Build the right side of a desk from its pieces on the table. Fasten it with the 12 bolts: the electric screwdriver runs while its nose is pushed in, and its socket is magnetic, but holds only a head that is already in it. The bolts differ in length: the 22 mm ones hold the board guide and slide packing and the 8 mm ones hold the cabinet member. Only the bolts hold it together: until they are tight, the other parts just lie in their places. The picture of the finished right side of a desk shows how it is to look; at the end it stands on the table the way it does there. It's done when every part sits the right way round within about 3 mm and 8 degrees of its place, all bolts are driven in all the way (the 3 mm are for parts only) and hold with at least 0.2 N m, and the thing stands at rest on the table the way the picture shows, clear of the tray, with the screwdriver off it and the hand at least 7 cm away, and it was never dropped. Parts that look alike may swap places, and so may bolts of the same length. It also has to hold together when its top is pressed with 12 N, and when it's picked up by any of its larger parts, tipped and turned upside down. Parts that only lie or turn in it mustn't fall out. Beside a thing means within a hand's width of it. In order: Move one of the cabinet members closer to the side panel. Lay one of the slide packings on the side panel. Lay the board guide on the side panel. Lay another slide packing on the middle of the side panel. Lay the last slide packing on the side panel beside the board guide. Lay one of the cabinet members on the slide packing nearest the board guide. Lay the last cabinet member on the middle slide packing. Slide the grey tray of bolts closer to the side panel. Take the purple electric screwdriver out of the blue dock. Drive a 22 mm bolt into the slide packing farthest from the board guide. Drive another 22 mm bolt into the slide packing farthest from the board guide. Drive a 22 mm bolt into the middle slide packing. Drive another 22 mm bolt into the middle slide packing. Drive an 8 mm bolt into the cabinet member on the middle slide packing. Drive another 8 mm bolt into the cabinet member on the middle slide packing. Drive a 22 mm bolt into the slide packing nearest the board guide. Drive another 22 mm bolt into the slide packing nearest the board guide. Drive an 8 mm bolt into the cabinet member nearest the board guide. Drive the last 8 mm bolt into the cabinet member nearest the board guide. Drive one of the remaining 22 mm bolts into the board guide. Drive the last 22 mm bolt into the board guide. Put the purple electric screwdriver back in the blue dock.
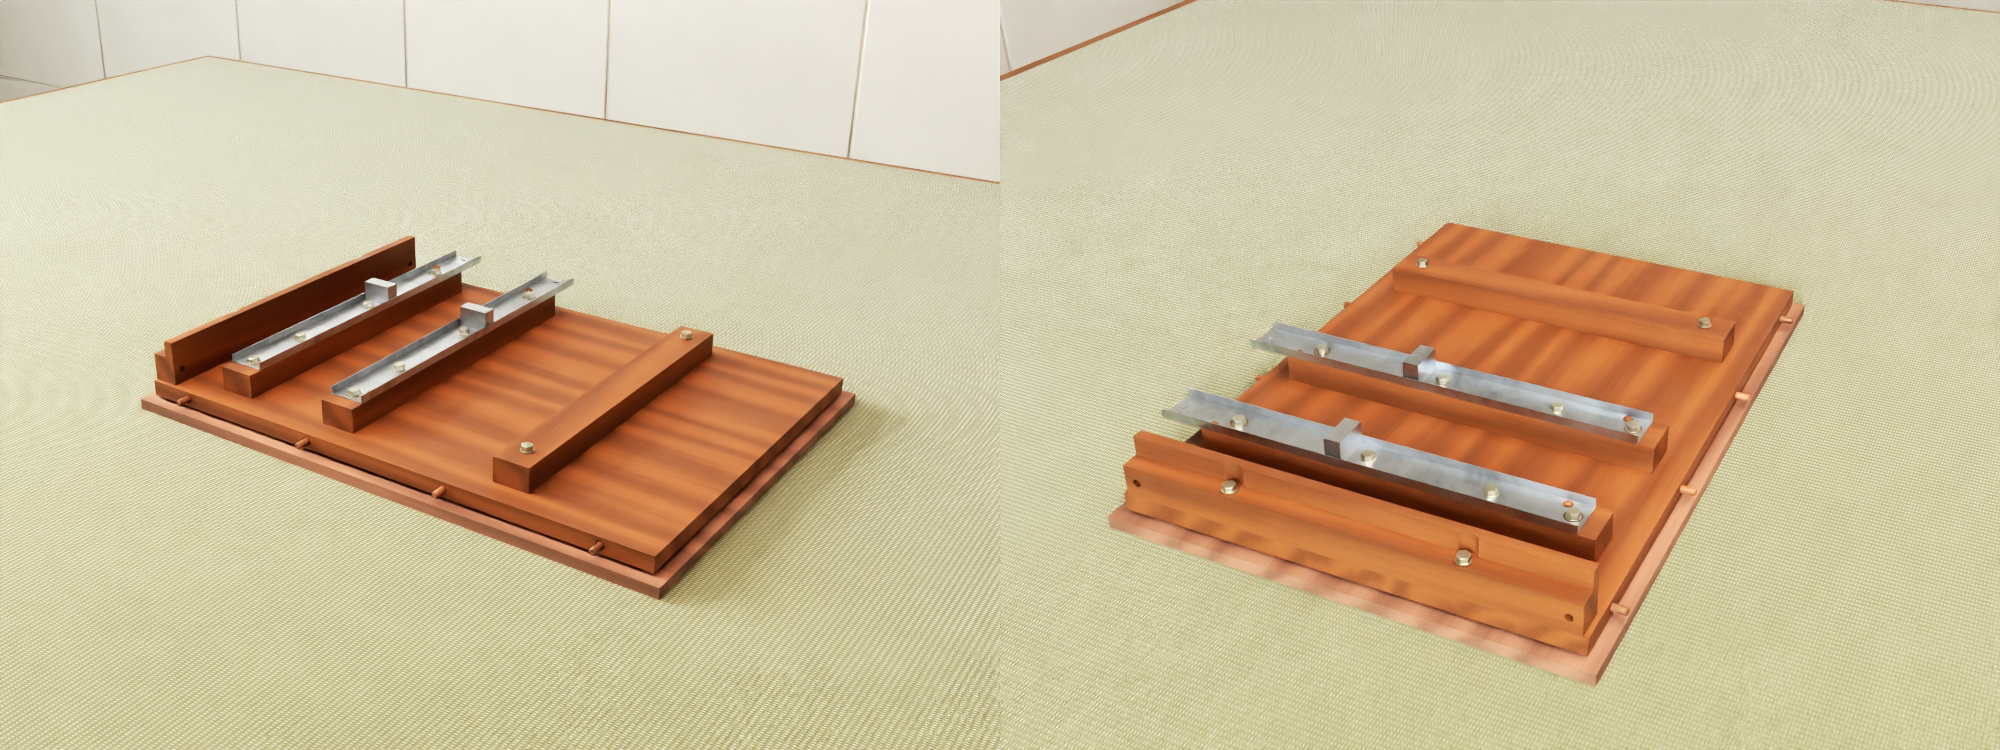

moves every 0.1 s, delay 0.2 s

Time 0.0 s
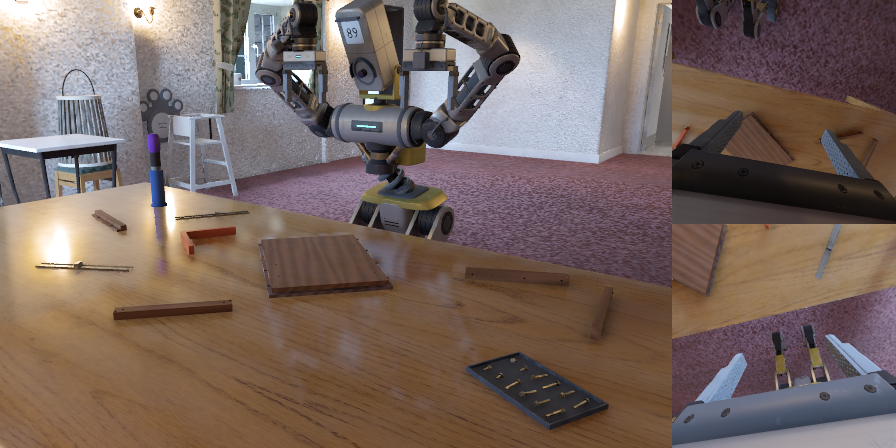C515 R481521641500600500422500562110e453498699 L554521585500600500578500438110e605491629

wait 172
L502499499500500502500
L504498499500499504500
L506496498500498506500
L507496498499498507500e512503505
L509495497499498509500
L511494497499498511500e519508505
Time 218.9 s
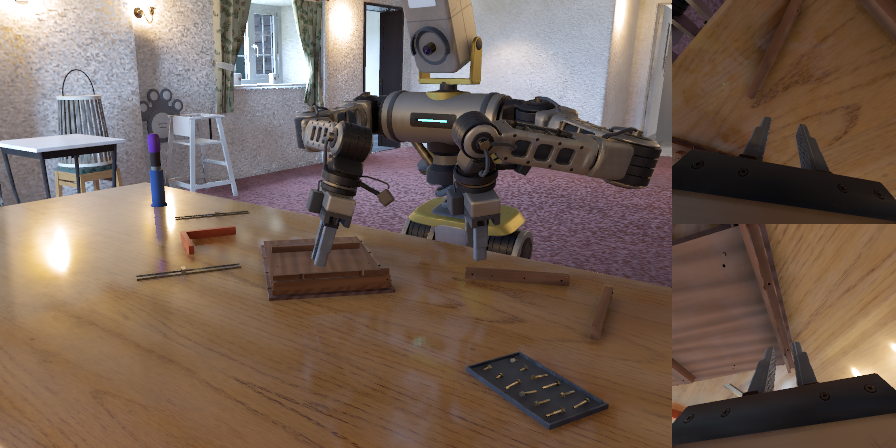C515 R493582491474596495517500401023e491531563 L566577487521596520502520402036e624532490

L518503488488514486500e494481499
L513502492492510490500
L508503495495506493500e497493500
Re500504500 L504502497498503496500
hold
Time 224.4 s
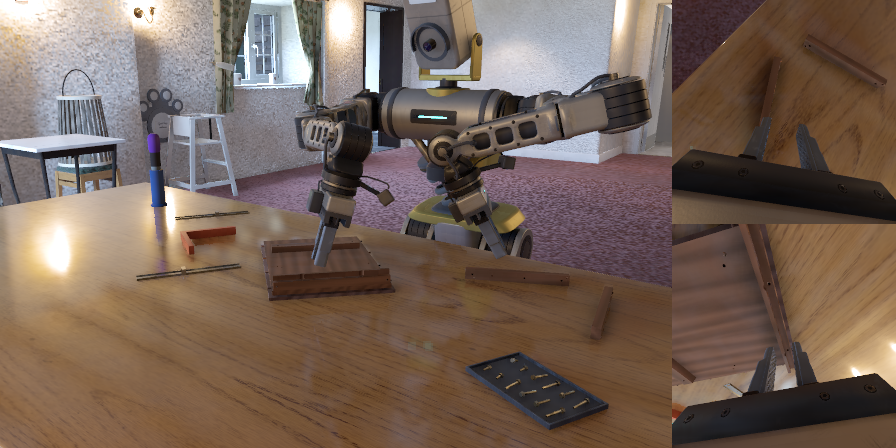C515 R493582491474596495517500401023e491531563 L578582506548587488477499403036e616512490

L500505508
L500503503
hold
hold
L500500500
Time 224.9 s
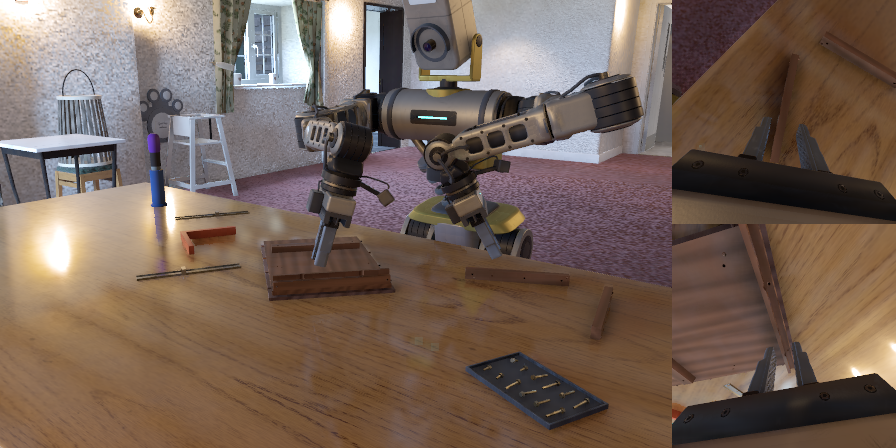C515 R493582491474596495517500401023e491531563 L578584510548587488477500403036e614513490

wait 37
L500503501
L501507501
L501511500
L500513499
L499514500
L500514501
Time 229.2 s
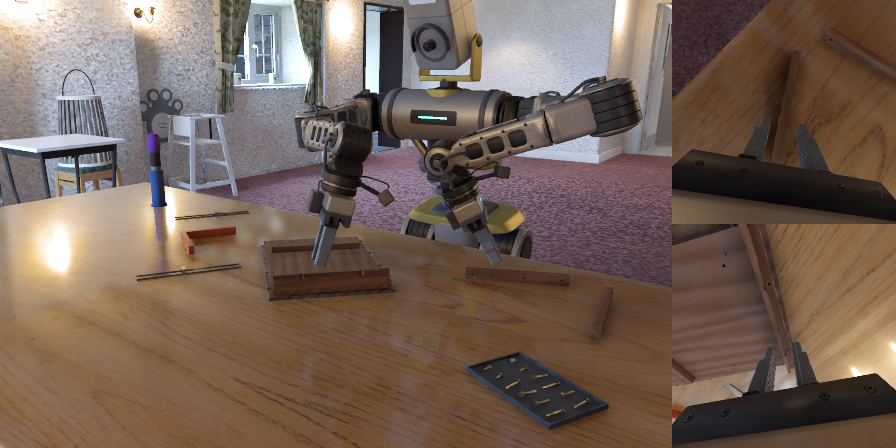C515 R493582491474596495517500401023e491531563 L578589510549587488477500403036e613516489

L500511500
L500509500
L500507500
L500505500
L500503500
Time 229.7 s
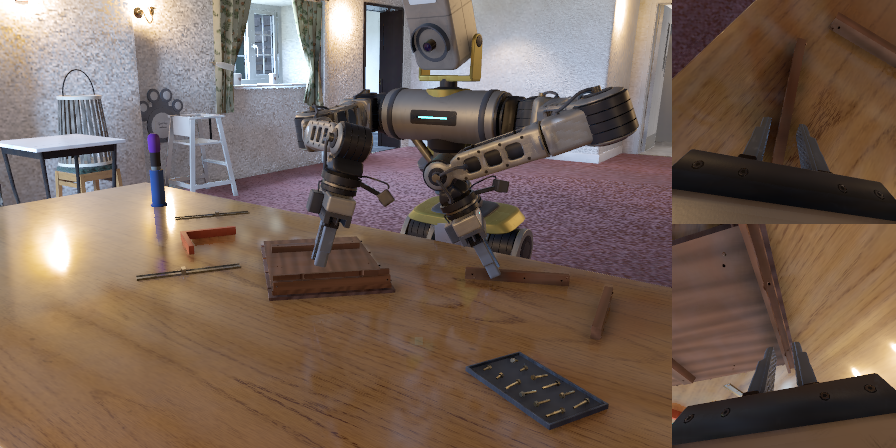C515 R493582491474596495517500401023e491531563 L578594510548587488477500403036e612519489

L500502500
hold
hold
L501500500500500500464
hold
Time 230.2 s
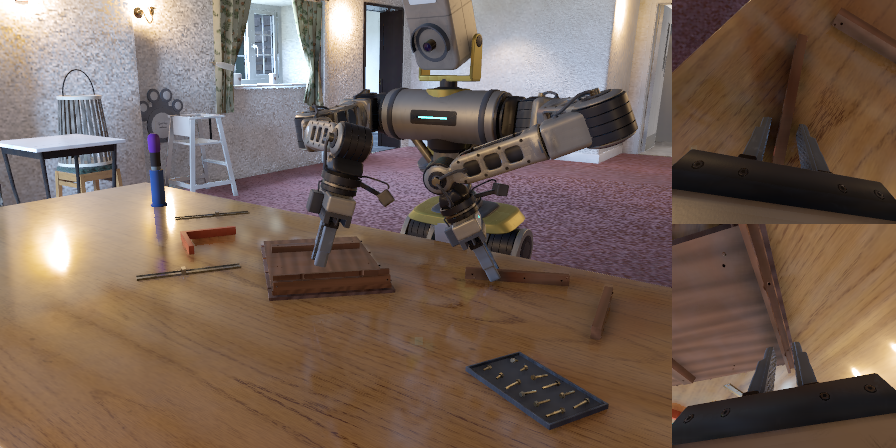C515 R493582491474596495517500401023e491531563 L578595510548587488477500403036e612519489

hold
hold
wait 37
R500497502500499499500 L499498500
R501493505499497497500 L499495500
R501486511498495495505 L498489501501501501500
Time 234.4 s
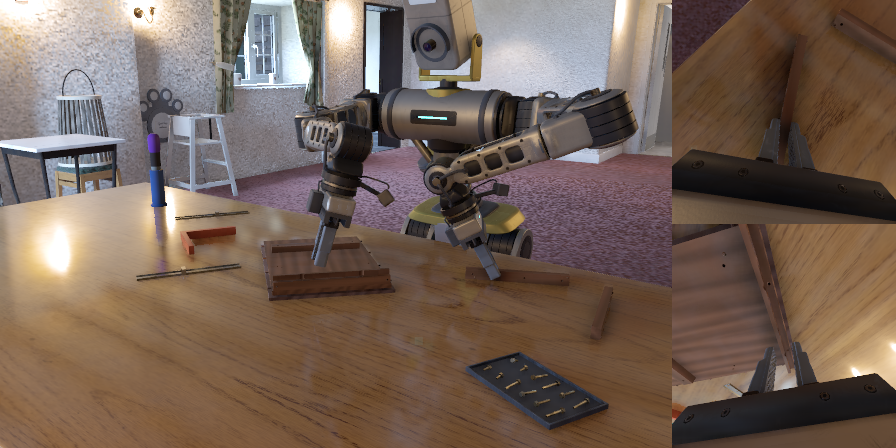C515 R494582491474596495517500402023e490531564 L578595510548587488477500403013e612519489

R503479517497492493500 L496483501502502502500e504489501
R505472522496490491507 L492477501504505504500
R505468527495487489500 L487472502507509508500
R505464528495486489509 L482470504510514513500
R506460528494486489500 L476470507513519517500
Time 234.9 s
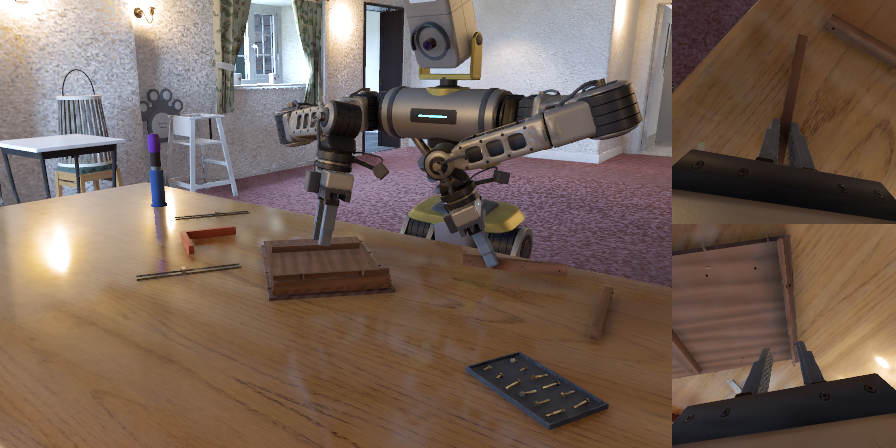C515 R495571499487598487531491405034e474529574 L575586511543590490471503404013e616514490

R507460528493486488500 L471471508514523519500
R506461528493486489500 L467472507513525521500
R506467525493487490500 L467475506511525522500e516498503
R506476520494489492500 L468478506508525523500
R505487514495491494505 L468481507506525525500
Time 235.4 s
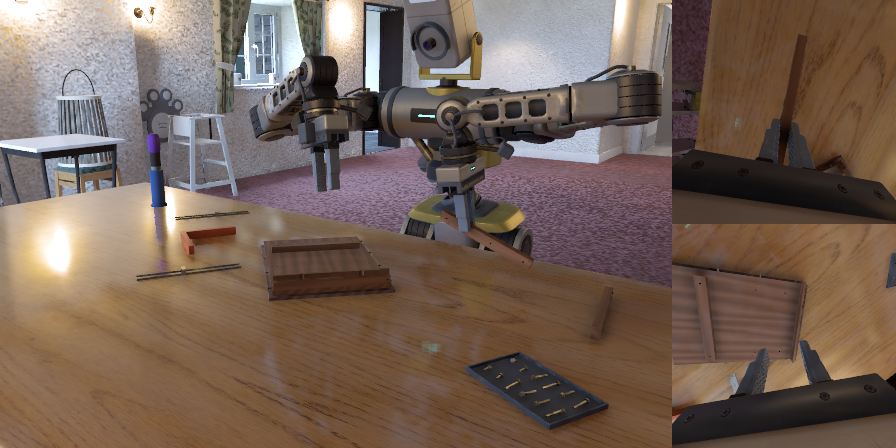C515 R498550515512596474550471419043e461527589 L560570514508600502434507425013e626511492

R504497507497494496500 L469483506504525525500
R503504501499497497497 L469485505502524526500
R502507499 L470486506500523526500
R501506499 L470489508498522527500
L469492509495522528500
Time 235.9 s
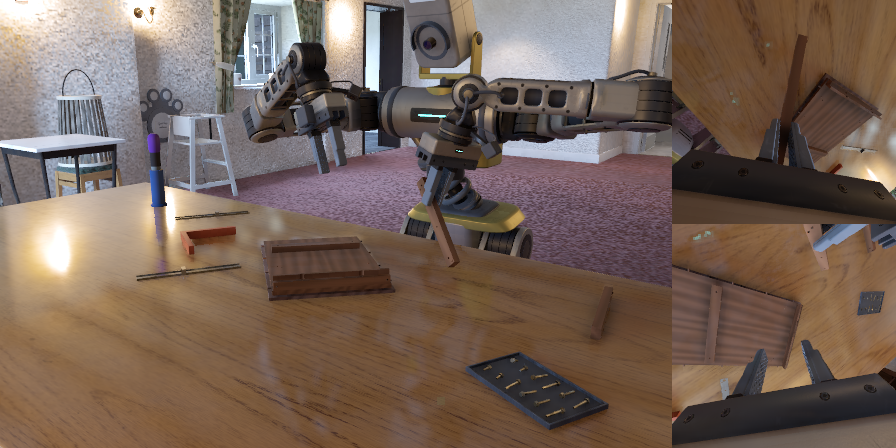C515 R500546520524592469557461427045e458530593 L543560517466593516411473462013e633516492

L469494508493520529500e507513501
L470496508492518529500
L470499507490517529500
L470501506488516530500
L473502505488513529500
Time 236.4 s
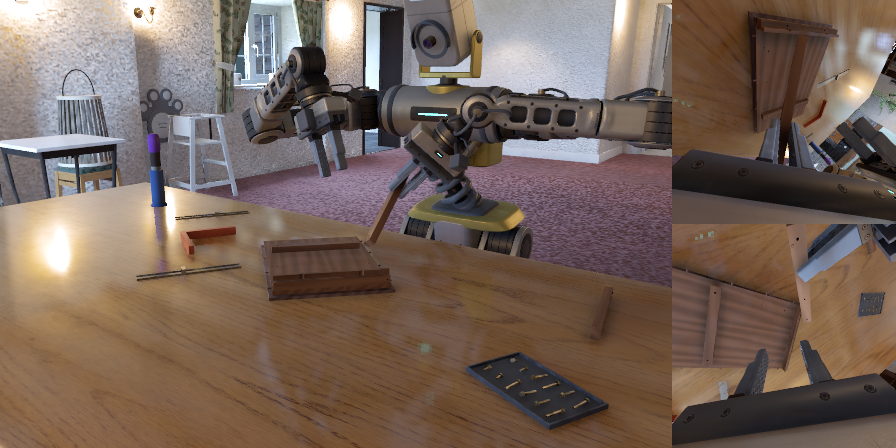C515 R501547520524592470557461427045e458530593 L526556522431567526431428501013e635524493

L477503505489510525500
L482504504491507520500
L488504503494505514500
L494502501497503508500
hold
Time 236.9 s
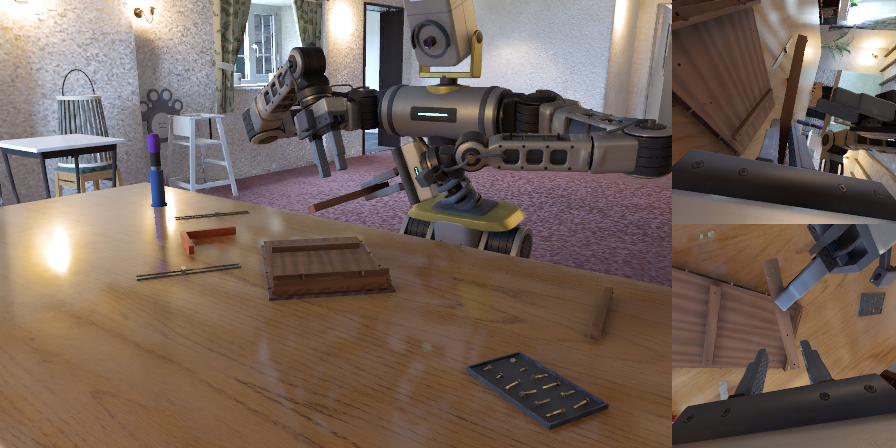C515 R501547520524592470557461427045e458530593 L514558524412536532472408528013e633535493

hold
hold
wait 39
R500501499
R501504498
R502508498
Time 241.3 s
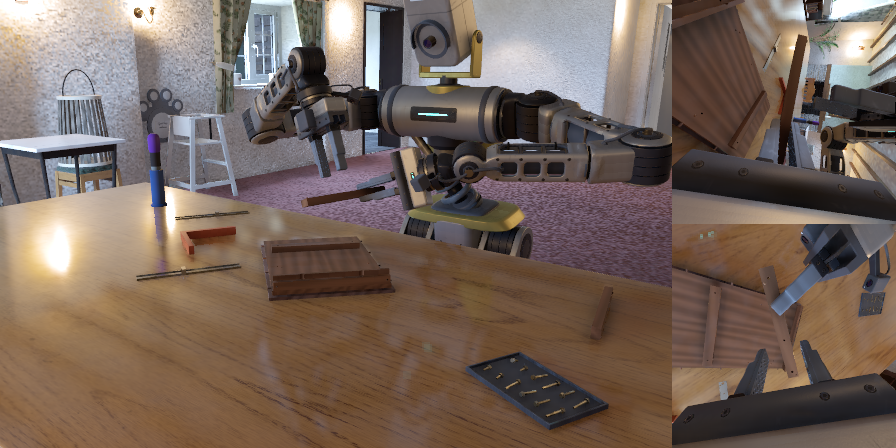C515 R501547520524592470557461427045e458530593 L513558524411533533477408530013e632536493

R503511497
R503512497500500501500
R503512497
R503512497
R503510497
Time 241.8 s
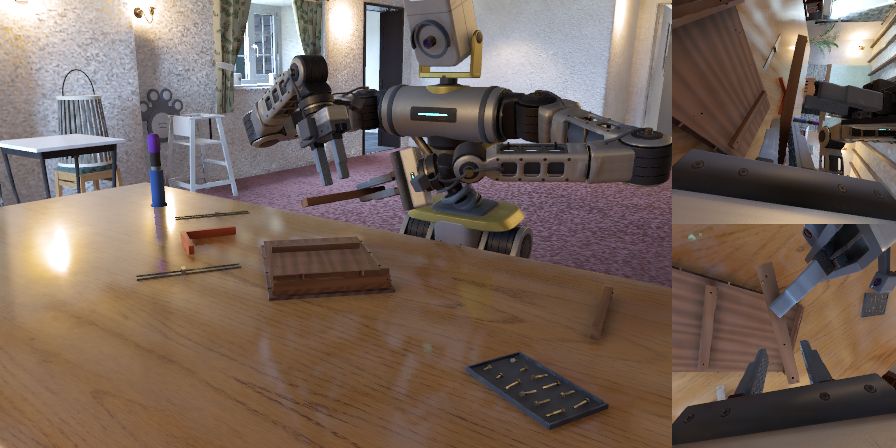C515 R502552518523592470557462427045e459533592 L513558524411533533477408530013e632536493

R502508498
R502506498
R502505498
R501504498
R501503499
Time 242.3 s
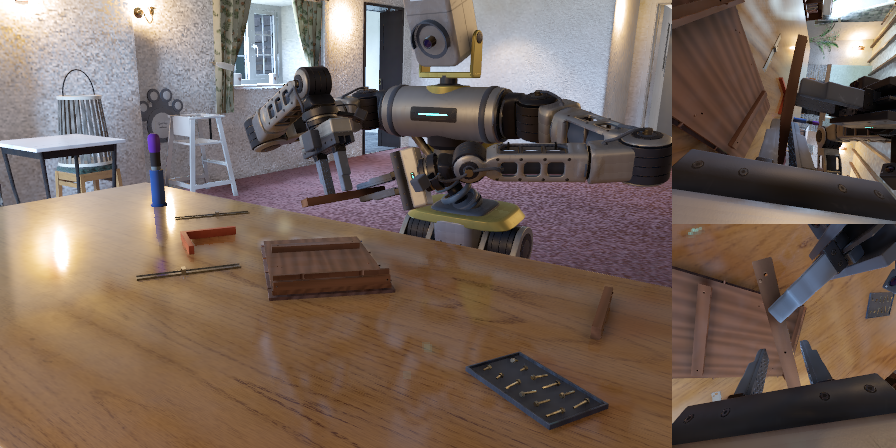C515 R503557517523592470557462427045e460535592 L513558524411533533477408530013e632536493

R501502499
R501501499
R500501499
R500501499500500500460
R500501500500500500460
